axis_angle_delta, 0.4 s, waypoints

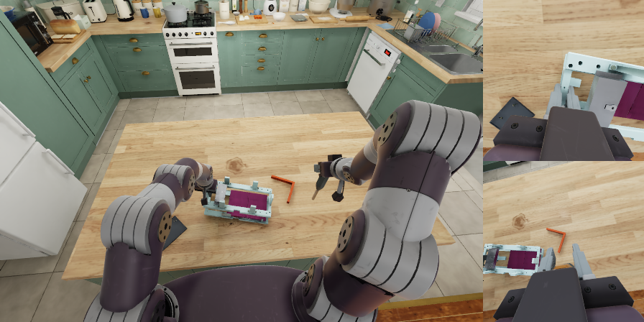R 471 -349 350, 64 -1 -77, -1 -100 0, 35. L 553 107 100, 18 3 -98, -21 -97 -7, 12. Base. Camera 22 -7 955, 64 -6 -76, -9 -100 0

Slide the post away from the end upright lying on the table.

right position: -0.1 0.0 0.1; rotation: 0.36 0.93 0.02 0.1; gripper: 2.6
left position: -0.7 -2.9 0.2; rotation: -0.82 0.29 -0.49 0.6; gripper: 0.0
base: 0.0 0.0 0.0
